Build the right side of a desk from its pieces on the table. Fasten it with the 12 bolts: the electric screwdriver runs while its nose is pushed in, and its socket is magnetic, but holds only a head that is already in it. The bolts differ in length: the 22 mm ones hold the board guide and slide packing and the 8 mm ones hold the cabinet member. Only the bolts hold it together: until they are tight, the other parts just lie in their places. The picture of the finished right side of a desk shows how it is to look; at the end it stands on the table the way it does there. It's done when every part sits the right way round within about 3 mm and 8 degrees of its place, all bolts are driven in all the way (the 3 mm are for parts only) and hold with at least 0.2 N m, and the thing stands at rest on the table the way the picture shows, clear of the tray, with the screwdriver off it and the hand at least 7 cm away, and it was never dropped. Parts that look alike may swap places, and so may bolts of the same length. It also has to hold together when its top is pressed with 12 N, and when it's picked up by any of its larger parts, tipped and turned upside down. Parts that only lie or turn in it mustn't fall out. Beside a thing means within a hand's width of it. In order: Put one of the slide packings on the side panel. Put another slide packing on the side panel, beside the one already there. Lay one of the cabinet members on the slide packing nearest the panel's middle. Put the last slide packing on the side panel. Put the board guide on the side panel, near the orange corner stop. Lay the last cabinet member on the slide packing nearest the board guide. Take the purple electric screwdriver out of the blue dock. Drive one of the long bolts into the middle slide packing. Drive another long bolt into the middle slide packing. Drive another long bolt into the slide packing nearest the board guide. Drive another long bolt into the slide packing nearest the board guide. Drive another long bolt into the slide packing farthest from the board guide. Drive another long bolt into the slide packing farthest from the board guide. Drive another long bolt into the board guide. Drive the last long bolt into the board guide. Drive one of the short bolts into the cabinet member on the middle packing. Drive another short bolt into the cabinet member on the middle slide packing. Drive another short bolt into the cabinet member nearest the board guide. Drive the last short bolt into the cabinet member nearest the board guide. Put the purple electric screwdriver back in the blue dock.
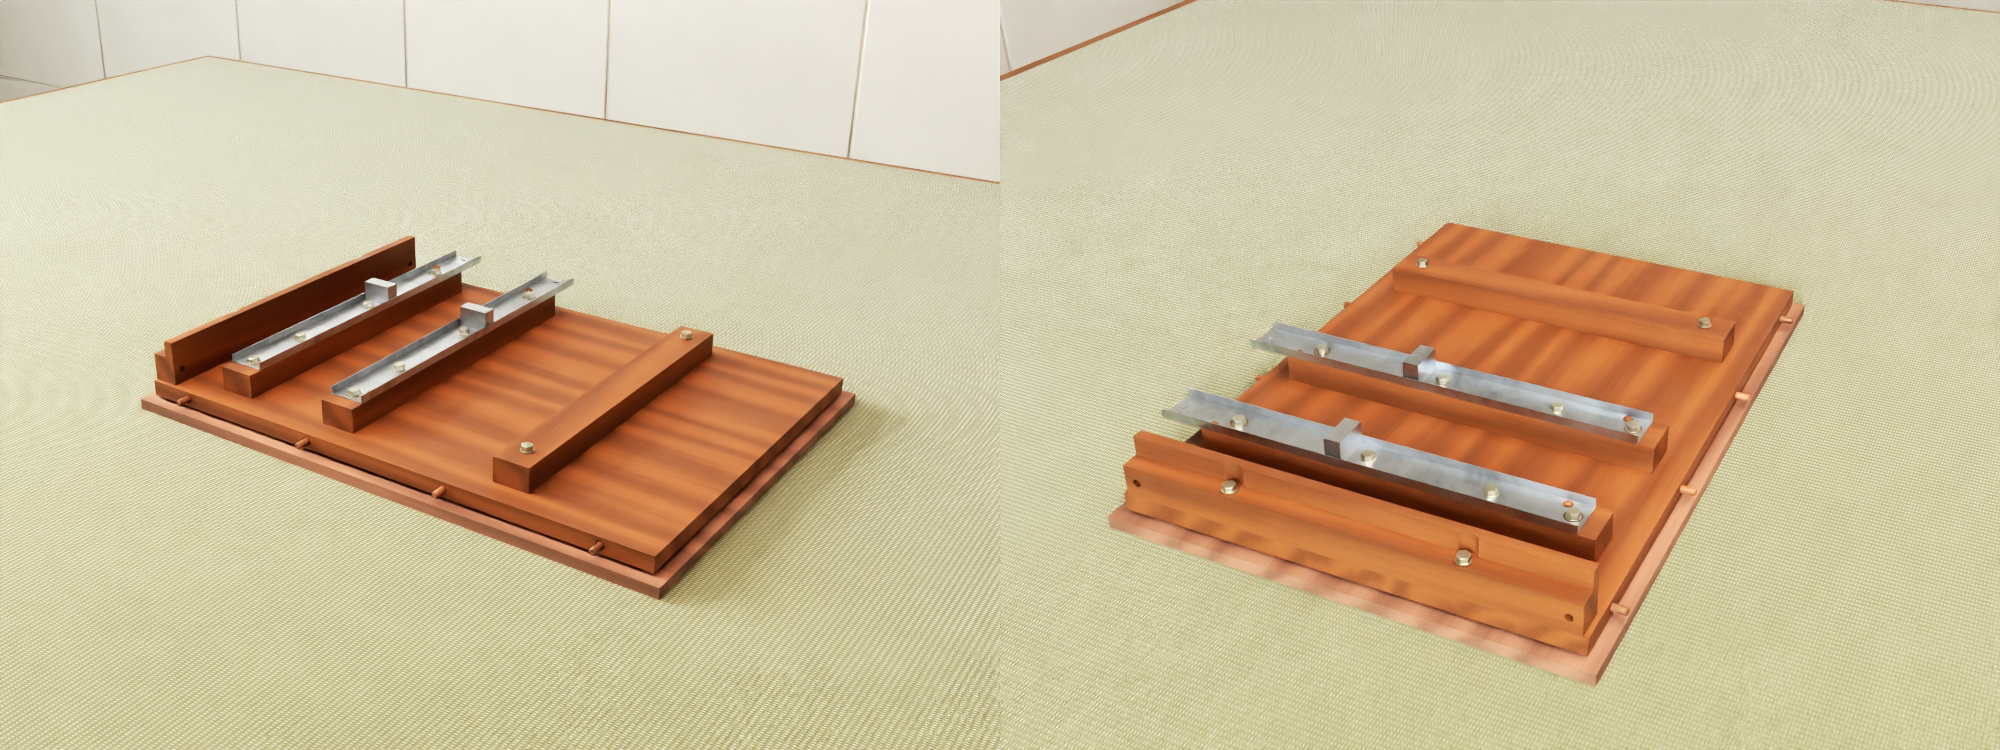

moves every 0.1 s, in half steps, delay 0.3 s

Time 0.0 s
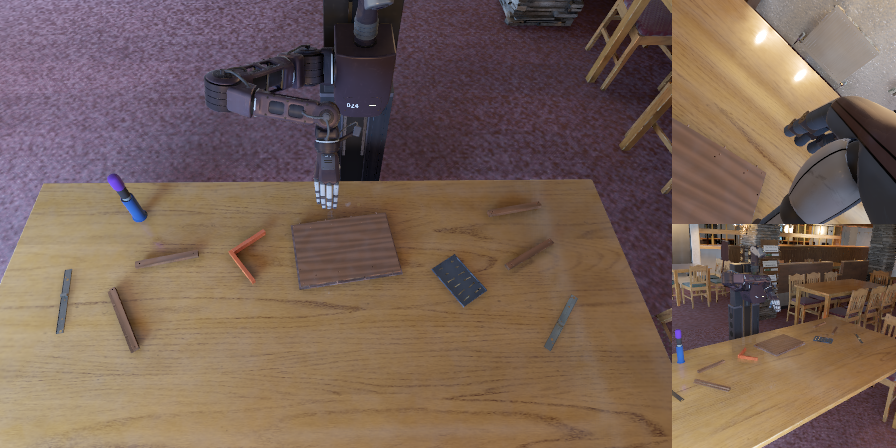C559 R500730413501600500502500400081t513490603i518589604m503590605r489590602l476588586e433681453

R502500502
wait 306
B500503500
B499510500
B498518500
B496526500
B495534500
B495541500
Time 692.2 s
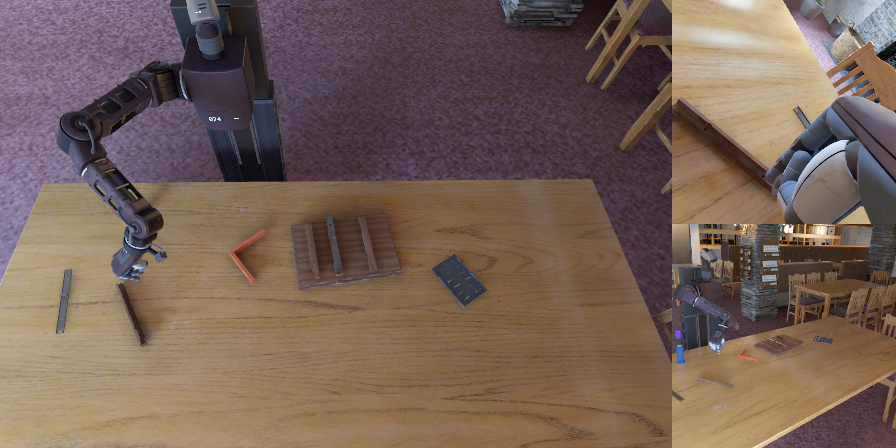C559 R369762364501600500416501445000t517537571i514543606m505536565r492534555l481533550e349691425

Rt497467505i505522496m501540514
Ri504511497m502523502
Rt500493499m501510500
hold
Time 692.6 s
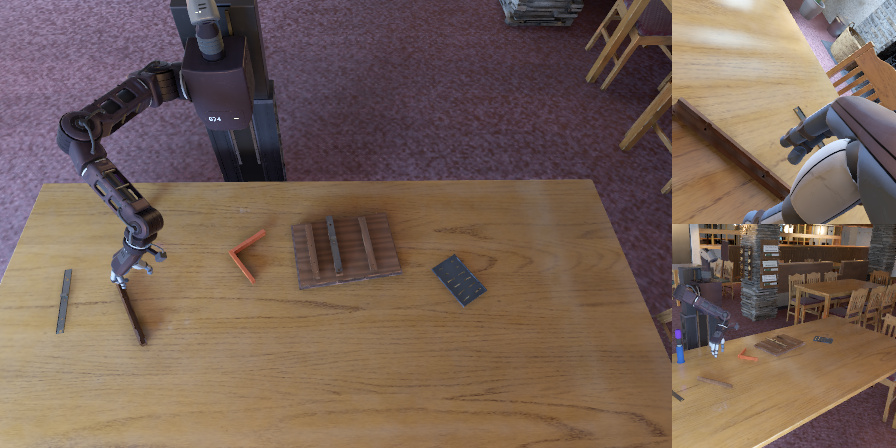C559 R369762364501600500416501445073t513496605i517584606m504580605r492534555l482533550e349691425

Rt500499500
hold
hold
hold
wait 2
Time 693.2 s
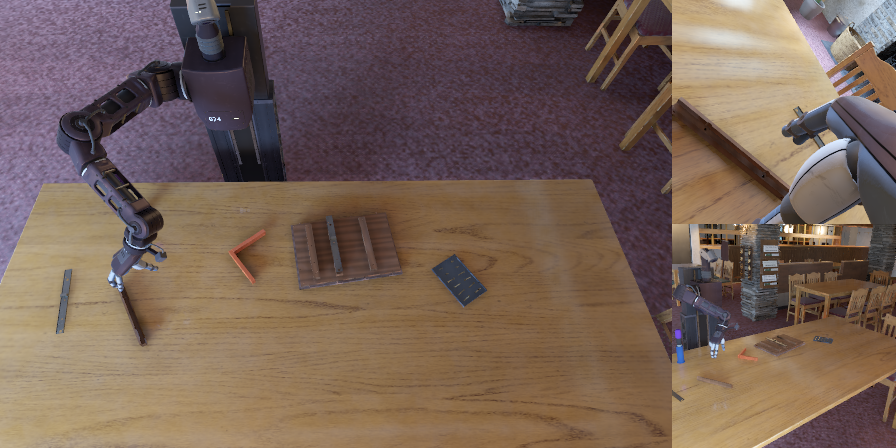C559 R369762364501600500416501445081t513489603i519587605m505590605r492534555l482533550e349691425

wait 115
B500502500
B500511500
B501526500
B501542500
B501552500
B501556500
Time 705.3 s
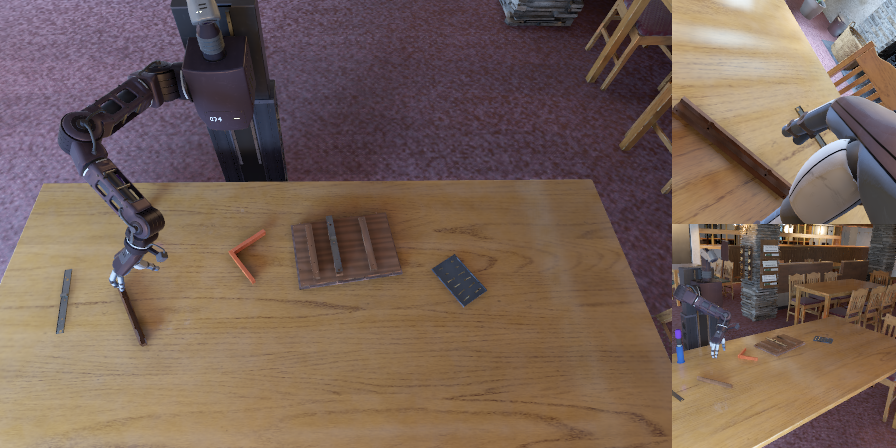C559 R375762364502600500416502445081t513489603i519587605m505590605r492534555l482533550e354691426

B502552500
B501544500
B501531500
B500515500
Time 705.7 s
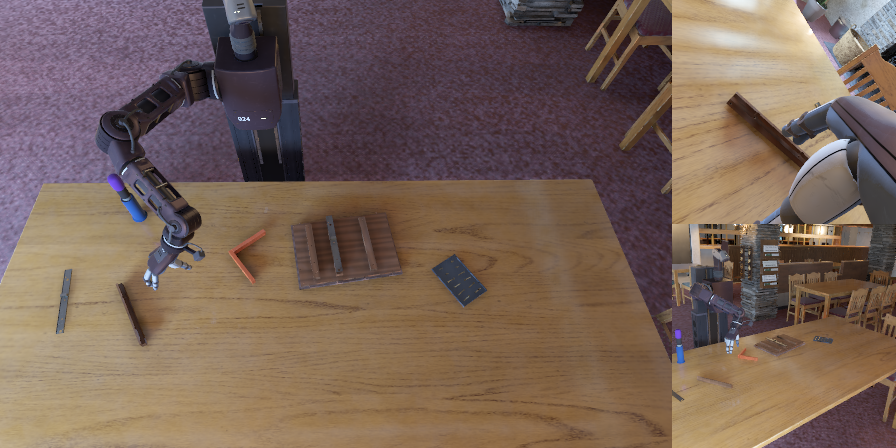C559 R397762365501600500416501445081t513489603i519587605m505590605r492534555l482533550e376691426

hold
hold
hold
hold
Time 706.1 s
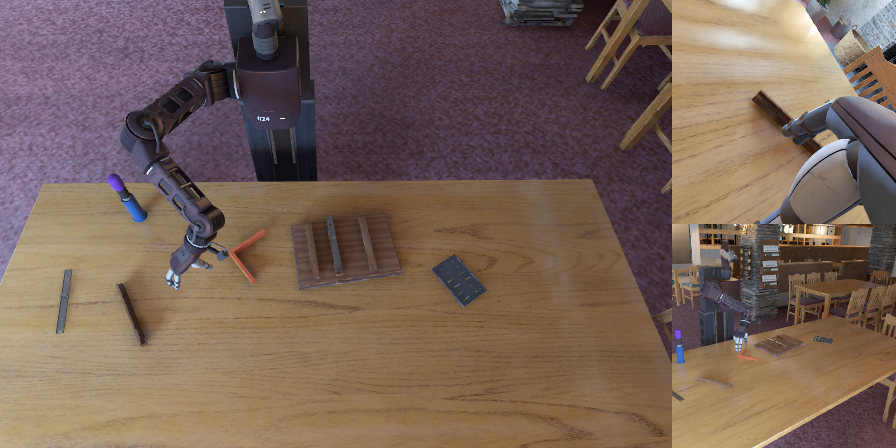C559 R405762365501600500416501445081t513489603i519587605m505590605r492534555l482533550e384691426

hold
hold
hold
hold
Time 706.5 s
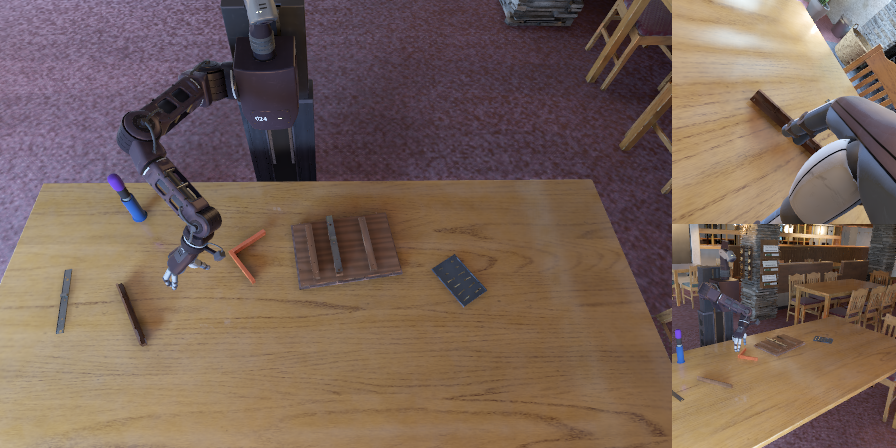C559 R404762365501600500416501445081t513489603i519587605m505590605r492534555l482533550e384691426

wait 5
R498498502t500502501i501500500m500498500
R490498502
R476498502t500504501i500495500m500495500
R458500501t500505501i500496500m500495500
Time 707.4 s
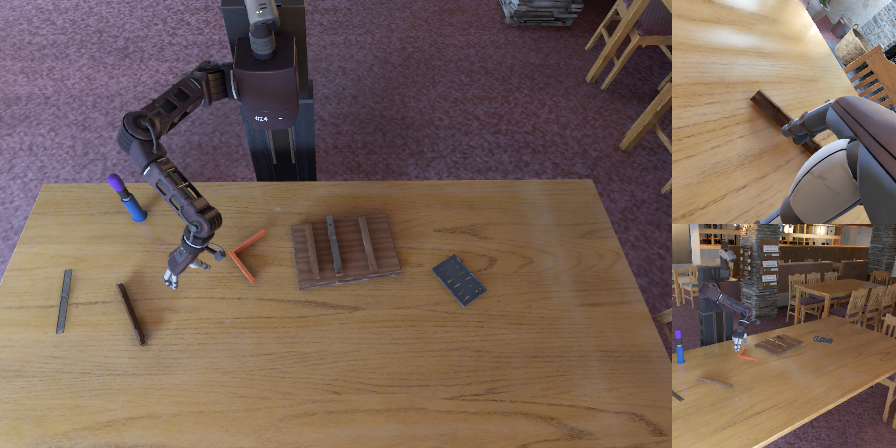C559 R404762365501600500416501445081t512490603i520587605m505589605r492534555l482533550e384691426

R440500501t500512501i500491500m500488500
R424498499m500489500
R414498499498502500500t500507500i500496498m500488500e452500527
R408498499t500504499i500494499m500495500
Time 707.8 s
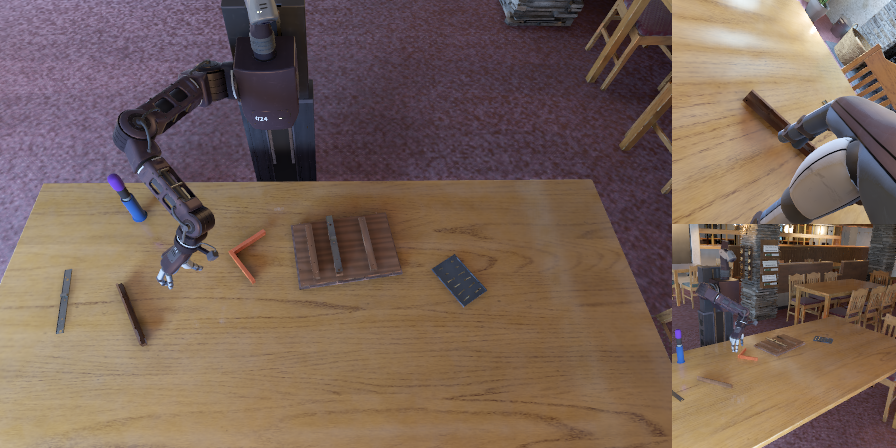C559 R396762365501600500416501445072t512496605i520579607m505582605r492534555l482533550e379692429

R412498499t500503498i500493499m500495500
R420498501t500507499i500496500m500496500
R436498501t500502500i500497500
R458498501i500499500m500499500
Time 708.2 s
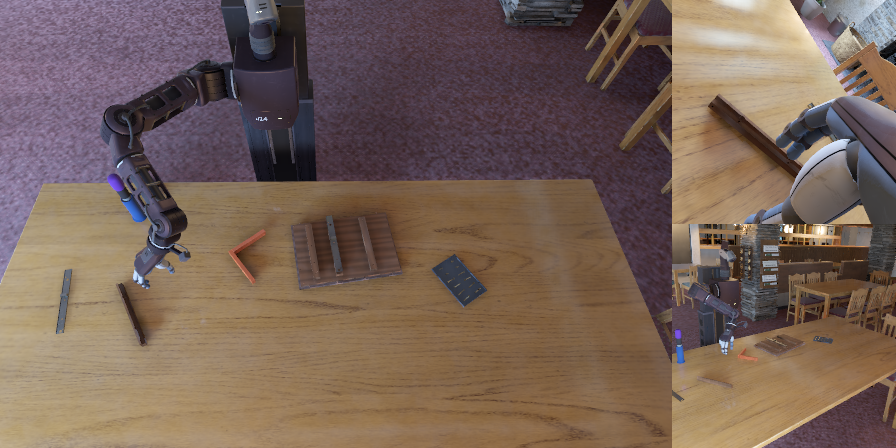C559 R379762364502600499416501446053t512505605i520570605m505571605r492534555l482533550e369692434

R478498500t500506500i500495500m500496499
Rt501513499i500493500m500494499r500500498l501500498
Rt501519497i500491499m500491498
Rt500497500i500503500m500503501r500500501l500500501
